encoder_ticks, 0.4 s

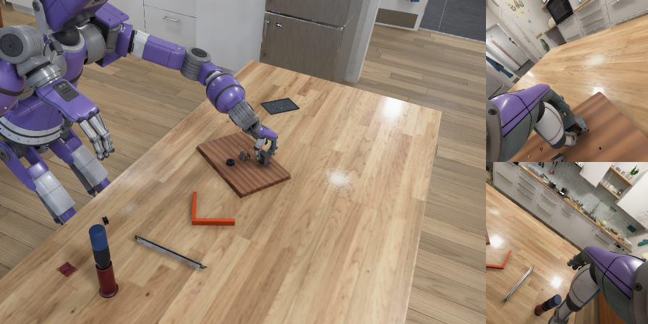R joints 115 70 -37 109 81 -106 31, 462 -343 1177, 1 0 -100, 100 1 1, 96, tips 15 -12 123, 21 106 124, 4 106 125, -13 107 122. L joints 101 30 -83 65 39 -85 98, 663 267 815, 0 1 -100, -53 -85 -1, 28, tips 15 -22 124, 23 -65 125, 6 -65 125, -10 -43 56. Torso joints 384. Base. Camera 1034 -884 1717, -29 73 -62, 90 42 8
3359,2841,1623,3285,2972,842,2402,96,15,-12,123,21,106,124,4,106,125,-13,107,122,3200,2391,1108,2788,2490,1081,3158,28,15,-22,124,23,-65,125,6,-65,125,-10,-43,56,384,0,0,2048

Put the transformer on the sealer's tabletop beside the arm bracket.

3359,2841,1623,3286,2973,842,2402,96,15,-12,123,21,106,124,4,106,125,-13,107,122,3197,2384,1108,2774,2490,1090,3148,14,16,-42,119,23,-55,122,6,-55,122,-10,-43,56,384,0,0,2048
